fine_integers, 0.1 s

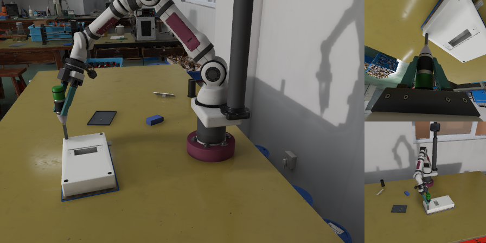R 497 -98 919, 40 31 -87, -62 79 0, 36. Camera 314 918 1303, -20 -89 -41, -97 22 0
49677,-9775,91889,-8612,24908,2287,3650

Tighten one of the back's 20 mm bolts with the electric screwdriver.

49696,-9747,91699,-8613,24889,2301,0
